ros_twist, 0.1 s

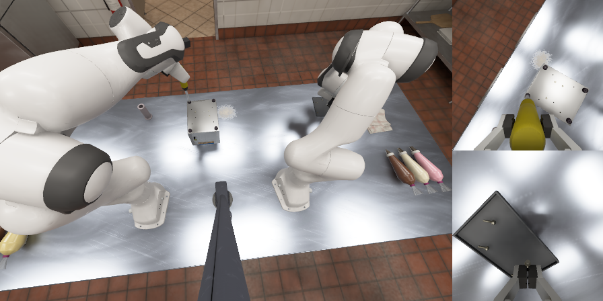R 485 -706 49, 0 0 -100, -72 -69 0, 2. L 509 122 360, 24 -39 -89, -86 -51 -1, 32. Camera -102 -6 889, 39 -4 -92, -11 -99 0

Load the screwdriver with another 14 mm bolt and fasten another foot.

right_twist: {linear: {x: 0.000, y: 0.000, z: 0.000}, angular: {x: 0.00, y: 0.00, z: 0.00}}
right_gripper: {position: 0.000}
left_twist: {linear: {x: 0.000, y: 0.000, z: 0.000}, angular: {x: 0.00, y: 0.00, z: 0.00}}
left_gripper: {position: 0.000}
